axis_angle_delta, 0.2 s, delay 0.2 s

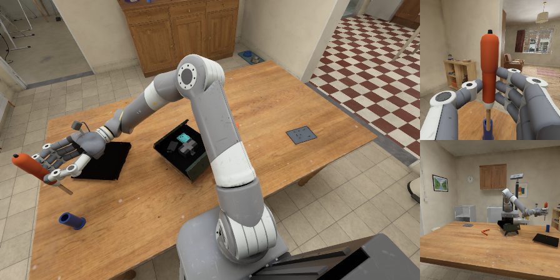R 443 464 298, -50 87 5, 86 50 -5, 23, tips 0 -26 175, 30 20 178, 0 20 178, -30 21 178. Base. Camera 8 125 774, 56 -26 -79, -42 -91 0

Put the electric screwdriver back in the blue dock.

position: -4.2 5.9 -3.1; rotation: -0.37 -0.86 0.36 1.7; gripper: 0.8; thumb: 0.0 2.2 -0.8; index: 0.0 -1.3 -0.5; middle: 0.0 -1.3 -0.4; ring: 0.0 -1.2 -0.4
base: 0.0 0.0 0.0
